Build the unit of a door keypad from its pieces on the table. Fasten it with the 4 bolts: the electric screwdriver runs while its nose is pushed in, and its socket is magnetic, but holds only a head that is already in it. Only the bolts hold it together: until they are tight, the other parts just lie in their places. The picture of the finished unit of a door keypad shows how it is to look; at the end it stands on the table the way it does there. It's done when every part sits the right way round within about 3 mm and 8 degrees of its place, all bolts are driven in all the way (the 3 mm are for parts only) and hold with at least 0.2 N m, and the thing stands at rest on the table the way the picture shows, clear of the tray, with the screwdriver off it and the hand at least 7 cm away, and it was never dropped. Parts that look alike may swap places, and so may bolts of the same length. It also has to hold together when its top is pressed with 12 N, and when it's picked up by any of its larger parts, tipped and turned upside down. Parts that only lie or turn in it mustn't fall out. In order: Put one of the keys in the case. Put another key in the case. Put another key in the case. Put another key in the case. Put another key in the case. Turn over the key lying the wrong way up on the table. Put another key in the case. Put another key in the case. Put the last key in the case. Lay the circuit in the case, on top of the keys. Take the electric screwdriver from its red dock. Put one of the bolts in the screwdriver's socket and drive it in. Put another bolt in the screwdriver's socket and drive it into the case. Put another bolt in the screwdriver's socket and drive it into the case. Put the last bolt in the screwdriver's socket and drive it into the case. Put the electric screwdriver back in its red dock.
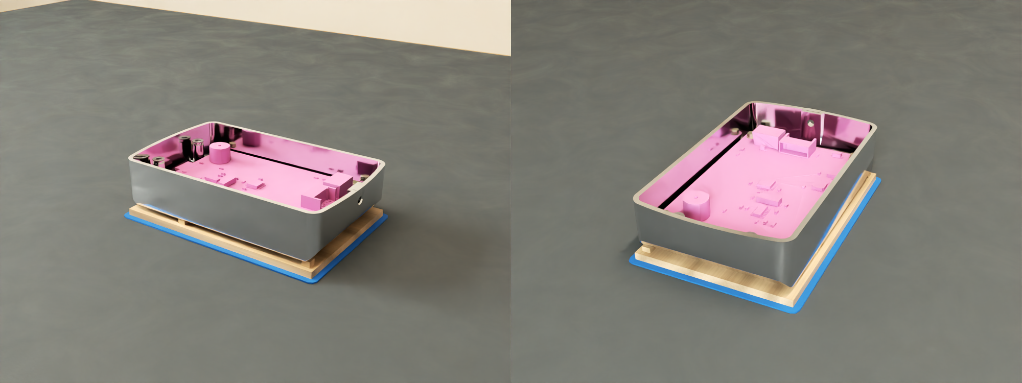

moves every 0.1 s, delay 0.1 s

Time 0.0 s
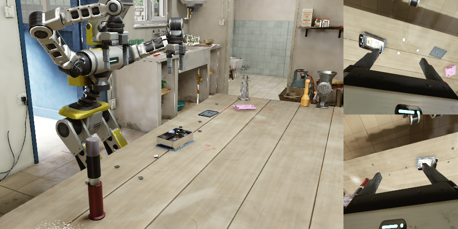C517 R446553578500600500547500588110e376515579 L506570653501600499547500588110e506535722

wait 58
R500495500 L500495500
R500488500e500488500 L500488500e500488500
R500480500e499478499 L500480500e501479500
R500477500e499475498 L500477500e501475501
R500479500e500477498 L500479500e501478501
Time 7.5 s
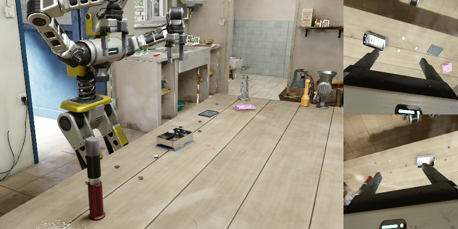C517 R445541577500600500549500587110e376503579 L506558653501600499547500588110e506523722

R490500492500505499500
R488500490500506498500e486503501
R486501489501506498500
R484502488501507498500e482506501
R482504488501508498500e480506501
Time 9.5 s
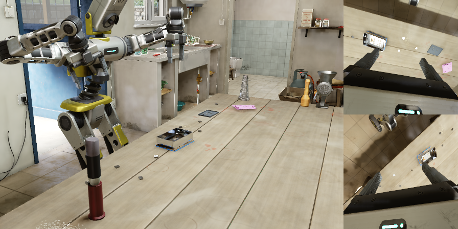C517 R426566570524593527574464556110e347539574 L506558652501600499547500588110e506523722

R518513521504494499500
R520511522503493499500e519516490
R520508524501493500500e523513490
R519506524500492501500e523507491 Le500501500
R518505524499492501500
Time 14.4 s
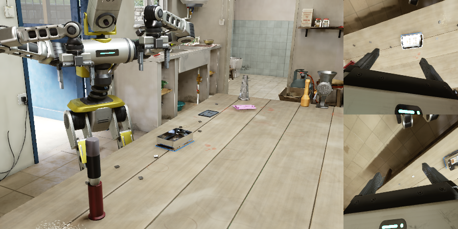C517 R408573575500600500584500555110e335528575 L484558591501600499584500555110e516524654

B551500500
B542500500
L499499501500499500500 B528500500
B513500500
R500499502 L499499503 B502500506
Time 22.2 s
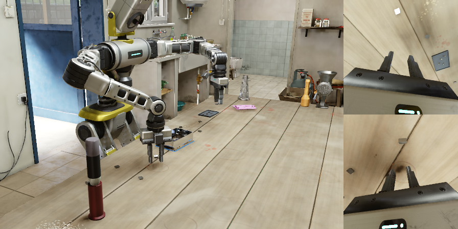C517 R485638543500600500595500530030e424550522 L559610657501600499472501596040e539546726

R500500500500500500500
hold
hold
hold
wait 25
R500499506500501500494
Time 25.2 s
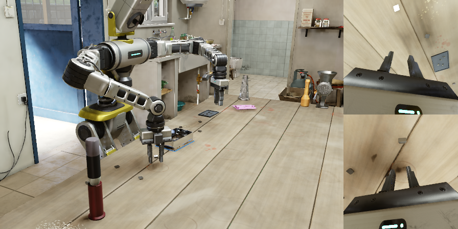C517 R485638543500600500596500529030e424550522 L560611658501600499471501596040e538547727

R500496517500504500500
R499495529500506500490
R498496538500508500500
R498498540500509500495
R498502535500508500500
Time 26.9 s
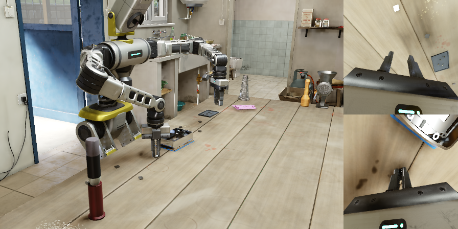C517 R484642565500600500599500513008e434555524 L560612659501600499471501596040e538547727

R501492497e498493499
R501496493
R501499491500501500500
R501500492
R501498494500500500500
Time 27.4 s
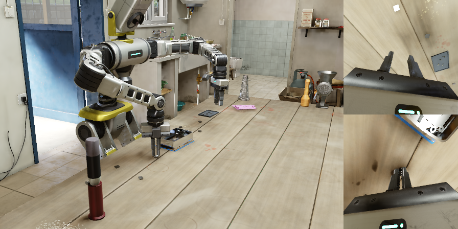C517 R484639563500600500599500513008e432553523 L560611658501600499471501596040e538546727

R501496494500500500506
R500494486
R500493477500500500510
R498497469
R497502465500500500506
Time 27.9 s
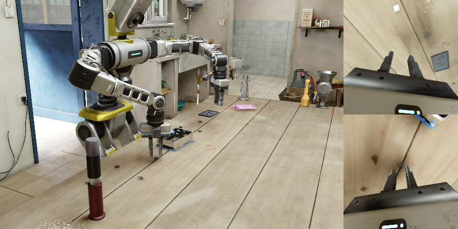C517 R484637554501600500599499513024e428551523 L560611658501600499471501596040e538546727

R497503469
R497502476
R498501487
hold
hold
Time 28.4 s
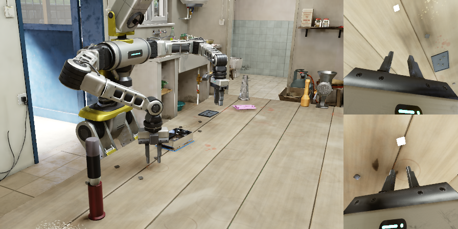C517 R483638542501600500599499513030e421551522 L560611658501600499471501596040e538546727

R500500500
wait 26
R500500504
R502500516
R503500527
R503501534e520500501
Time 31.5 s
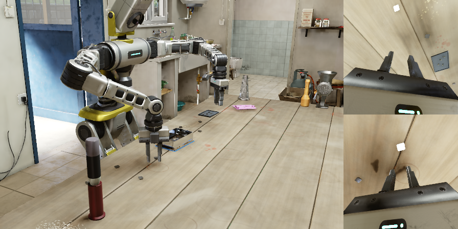C517 R483638547501600500599500513030e422551522 L560611658501600499471501596040e538546727

R503503534 Le500501499
R502505525
R501508514
R500511506
R501509502
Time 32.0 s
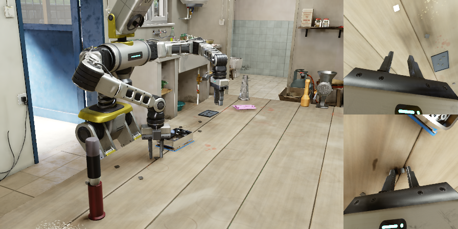C517 R485641560501600500599500513030e431552523 L560611658501600499471501596040e538547727

hold
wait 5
R500502500
R500500499
R500497497500500500500
R500496497
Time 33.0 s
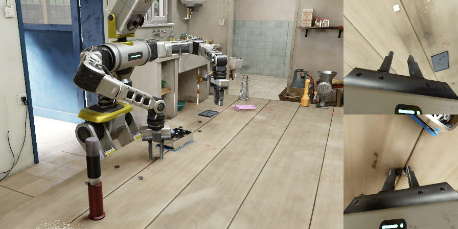C517 R485641559500600500599500513030e432553523 L560612659501600499471501596040e538547727

hold
hold
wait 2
R500500500500500500477
hold
hold
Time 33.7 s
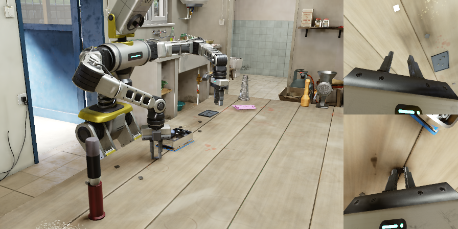C517 R485641559500600500599500513017e431553523 L560611658501600499471501596040e538547727

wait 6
R501499500
R503490505500504500500
R506479512500509500500
R510472521500512500500
R513471528500515500500
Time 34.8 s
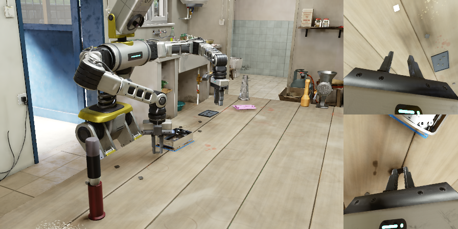C517 R487634562500600500600500504016e432551523 L560611658501600499471501596040e538547727

R517479534500517500500
R520489539500518500500e541496513
R521496542500518500500
R521500542500517500500 L500501500500499500500
R521501542501516500500
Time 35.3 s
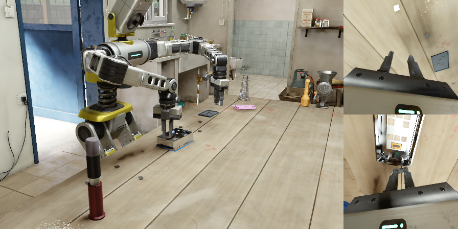C517 R497627583500600499596500472016e451549529 L560611658501600499471501596040e538546727

R521500542501516500500
R519501540500517499500e535504527
R517503535500516499500
R514506527500512500500
R509509519500508500500
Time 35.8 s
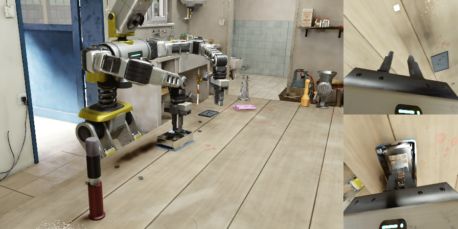C517 R508628604500600500583500445016e471552543 L560612658501600499470501595040e539546727

R505506510
R501502503
hold
hold
hold
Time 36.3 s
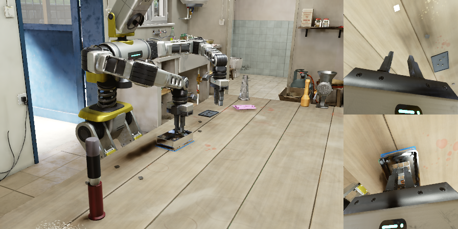C517 R509630607500600499581500441016e475555547 L560612658501600499470501595040e538546727

R500500500
R500501500
R501508501501500497500
R501515501501500494500
R501516500501500495500
R501513500
R501511500
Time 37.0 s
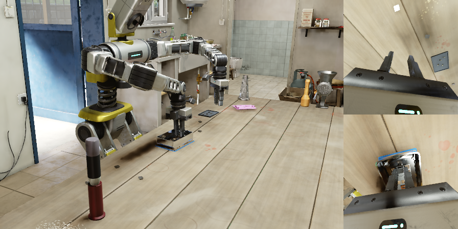C517 R510636608506600501580496441016e474557547 L560612658501600499470501595040e538546727

R501508500
R500505500
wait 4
R499503500
hold
R497502499
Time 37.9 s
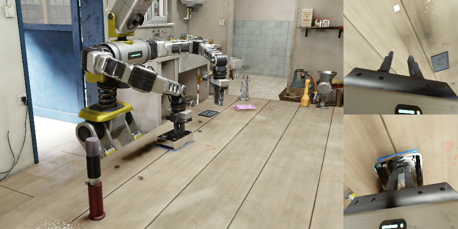C517 R510638608506600501580496441016e474559547 L560612658501600499470501595040e538546727

R496502499
hold
hold
R499502499499500502500
R500502499499500505500
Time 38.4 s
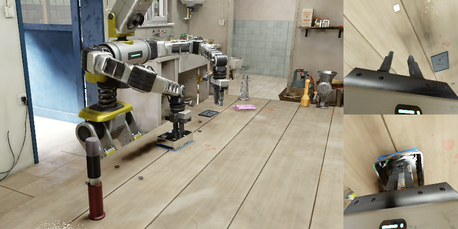C517 R509638607506600501580495441016e473559547 L560612658501600499470501595040e538546727

R500502500499500506500
hold
hold
hold
hold
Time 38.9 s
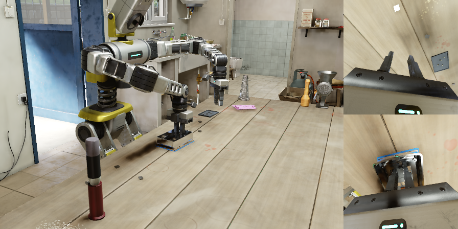C517 R509638607500600500580500441016e475559548 L560612658501600499470501595040e538546727

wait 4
R500501500500500500514
R500501500500500500504
hold
R500500500
hold
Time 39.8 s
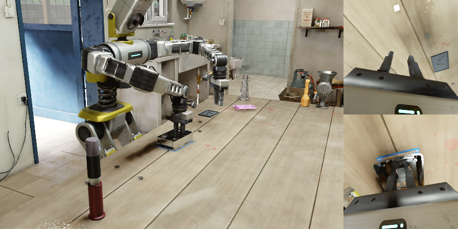C517 R509639607500600500581500441020e475560548 L560612658501600499470501595040e538546727

hold
R500495500
R500483500
R497472496500499500504
R489472486500496500500
R482479474500492500500
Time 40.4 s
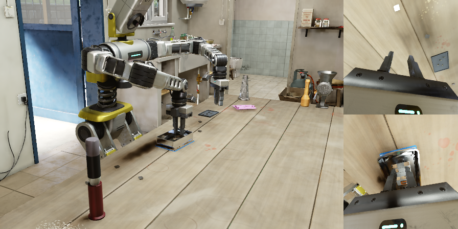C517 R508630606501600500581499442024e474556547 L560612659501600499470501595040e538546727

R476489464500489500500
R473497459500488501500
R472501458500488501500e457492472
R472500458500488500500 Le500500499
R471500458500488500500e450493478
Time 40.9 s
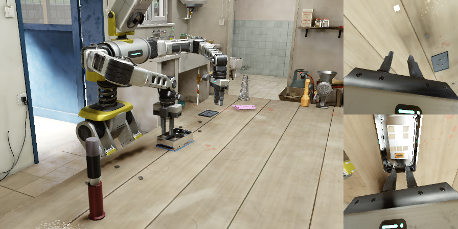C517 R494626586501600500592500460024e455550531 L560611658501600499470501595040e539545727

R471501458500488501500 Le500504500
R472499458499488500500
R471501458499487501505 L500501501
R473499458500487500500
R472500459500488501500
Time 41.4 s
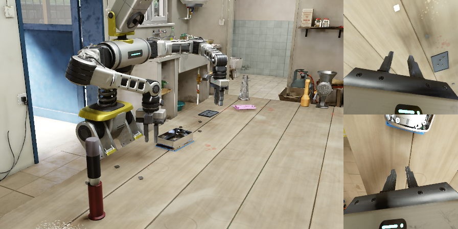C517 R478626563501600500598499483030e426548522 L560612659501600499470501595040e539546727

R471500458499488501500
R471501457499487500500
R471501457500487500500
R472502459500487500500
R474505462500487500500e466507513
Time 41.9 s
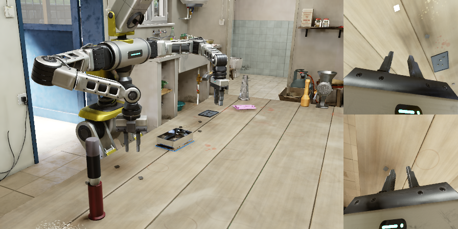C517 R462626539500600500600500506029e397549526 L560611658501600499470501595040e538546727

R476510465499488501500
R481516471499490501500
R485521477500491500500
R488522482500492500500
R491517487499494500500
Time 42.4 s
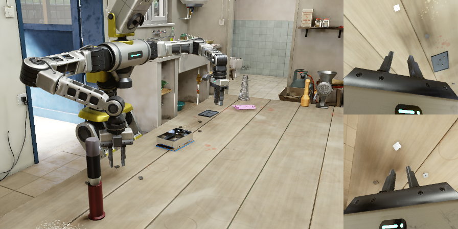C517 R451634523500600500597500526029e385551530 L560611659501600499470501595040e538547727

R496509494
R499503498
hold
hold
hold
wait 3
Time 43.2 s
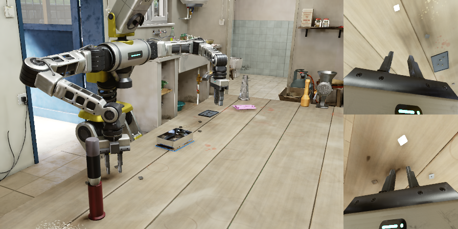C517 R449638521500600499596500529029e385551530 L560612658501600499470501595040e538547727

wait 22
R500500508500496500500
R500500520500489500500
R499500530500484500500
R498500536500481500500
R498503532500483500500
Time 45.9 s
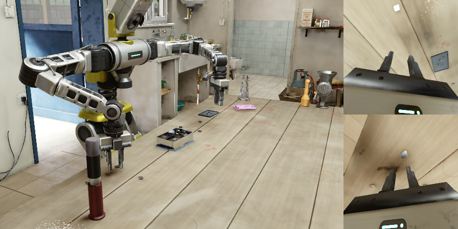C517 R449638531500600499589500546029e384551531 L560612659501600499470501595040e538547727

R499507522501489500500
R500510511501495500500
R500510504500498500500
R500507501
hold
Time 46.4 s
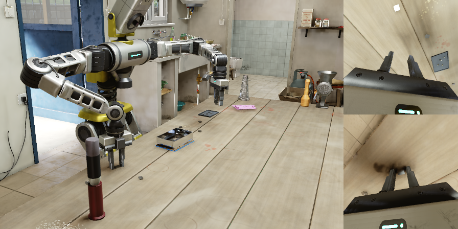C517 R449642539500600499581500559029e386551530 L560611658501600499470501595040e538547727

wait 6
R500499500
R500496500500499501500
hold
R500498500500500500500
hold
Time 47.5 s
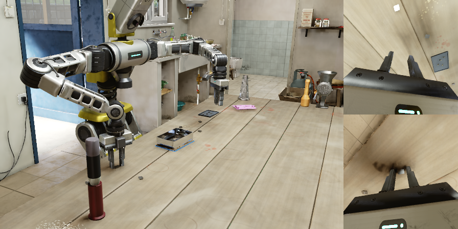C517 R449641539500600499580501560029e386551530 L560612659501600499470501595040e538547727

hold
R500500500500500500477
hold
hold
hold
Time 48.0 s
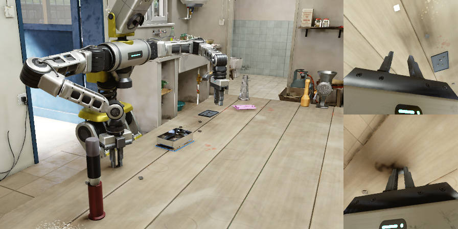C517 R449640539500600499580500559017e386551530 L560611658501600499470501595040e538547727

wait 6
R501498500500501500500
R505488505500506500500
R510477512500511500500
R517471519500516500500
R524472525500520500500
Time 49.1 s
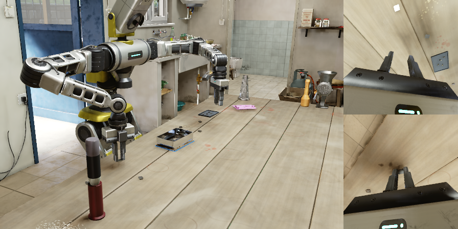C517 R452634543500600499587500549016e386551530 L560611659501600499470501595040e538547727

R529481531500522500500
R531491535501522500500e549499485
R532497537501521500500
R533500538500521500500
R533501539500521500500e562502497
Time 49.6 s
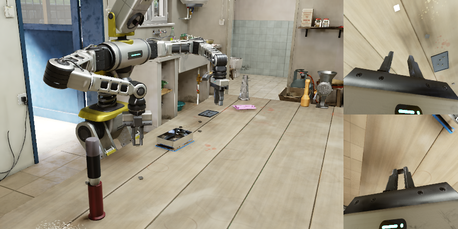C517 R468626561500600500599500511016e407551523 L560611658501600499470501595040e538546727

R533500538500521499500 Le500501500
R533500537500521499500e558504508
R533500537501521500500
R534498537501521499500
R532501536500521499500
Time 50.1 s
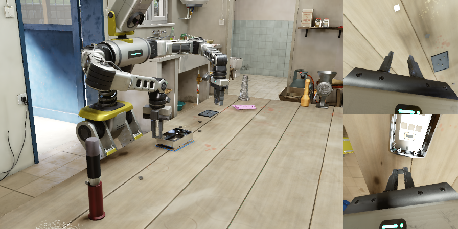C517 R487626581500600500596500472016e441553525 L560611659501600499470501595040e538546727

R530501534500521500500e545506522
R527503531500520500500 Le500502500
R522505524500514499500
R515508516500509499500
R507508508
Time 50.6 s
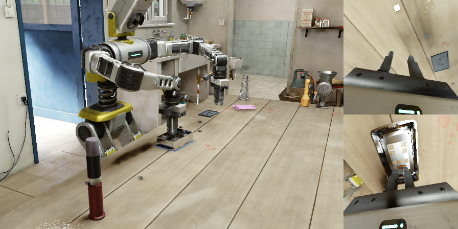C517 R502628597500600499582500443016e463556537 L560611659501600499470501595040e538547727

hold
hold
hold
hold
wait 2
R500507499498500499500
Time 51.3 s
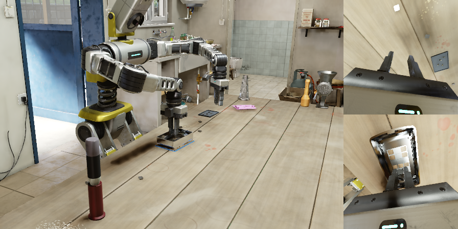C517 R503630598500600500581499441016e465558539 L560612658501600499470501595040e538547727

R500514498495500499500
R500516499495500499500
R500513499
R500510500
R500508500
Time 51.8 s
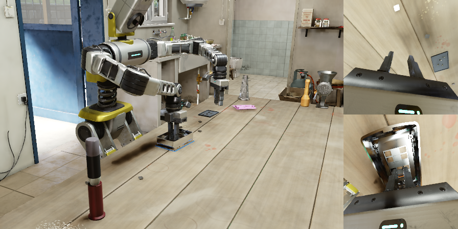C517 R503636598502600494580495441016e467561541 L560612659501600499470501595040e538547727

R500505500
hold
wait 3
R500502500
R500503500
hold
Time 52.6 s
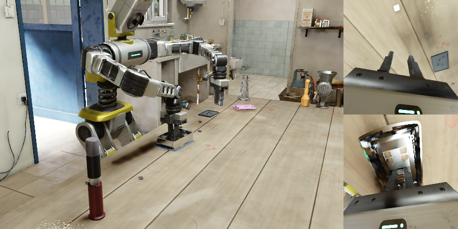C517 R503638598502600494581495441016e467562541 L560612659501600499470501595040e538547727

hold
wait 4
R500502501
hold
R499501503
R499501503
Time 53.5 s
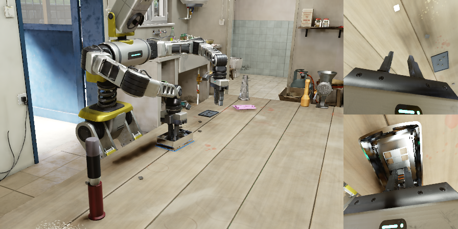C517 R503638598502600494581495441016e468562541 L560612659501600499470501595040e538547727

R500501502
R500501501501500501500
R500502500504500501500
R500502500506500501500
hold
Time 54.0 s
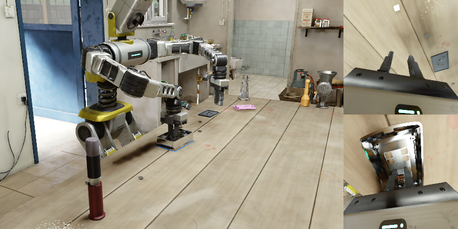C517 R503638599501600497581498441016e467562541 L560611659501600499470501595040e538547727

R500501500502501500500
hold
R499501500500500500500
hold
hold
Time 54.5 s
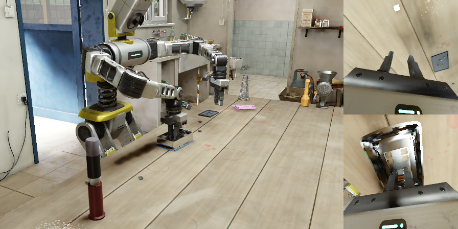C517 R503638599501600500580499441016e465563540 L560612659501600499470501595040e538547727

hold
hold
R500501500500500500514
R500501500500500500504
hold
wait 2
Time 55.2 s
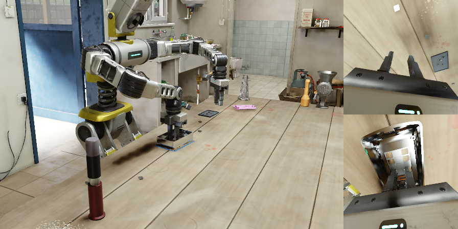C517 R503638599501600500580500441021e465563540 L560611659501600499470501595040e538547727

hold
R500493499
R500479499
R496470493500504500504
R489473482500510500500
R482482469500516500500
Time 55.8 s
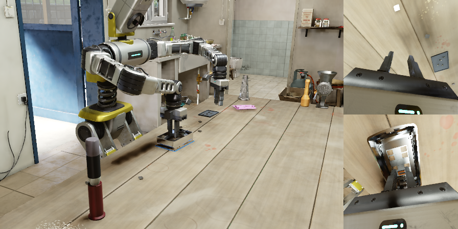C517 R502631598501600500579499439024e464559538 L560612659501600499470501595040e538547727

R476493461500521501500
R474499457500523501500
R474501456500524500500
R474501455500524500500
R474501456500523501500
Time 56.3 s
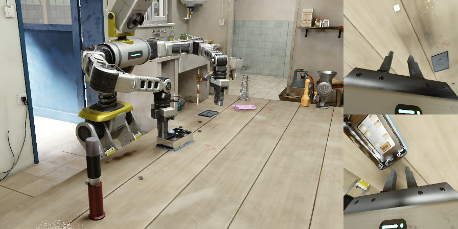C517 R489626577501600500550500413024e440555525 L560612658501600499470501595040e538547727

R474500457499523501505
R474500457499523500500
R475500456500523500500
R475500456500524500500
R476502458500524501500
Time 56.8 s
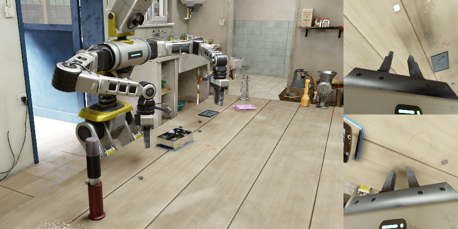C517 R475626553501600500508500400029e411553523 L560611659501600499470501595040e538547727

R477506461500523501500
R479511465499522500500
R483518471499519500500
R486522478500516500500
R490521483500513500500
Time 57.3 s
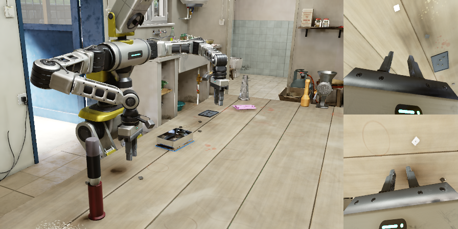C517 R463631533500600500466500406029e395552526 L560611659501600499470501595040e538547727

R493515489499509500500
hold
R499501499500501500500
hold
hold
